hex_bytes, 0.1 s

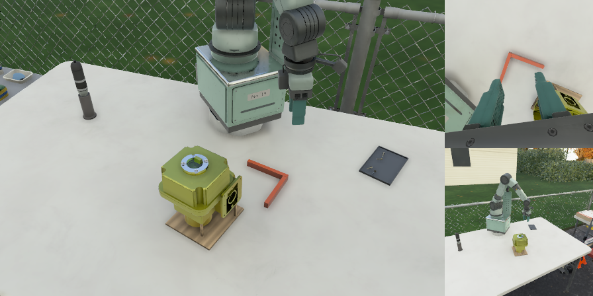R 178 547 779, 7 100 0, -1 0 -100, 45. Camera 810, 0 65 76, 100 0 0

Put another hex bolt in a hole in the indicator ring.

91179D81080881176690D
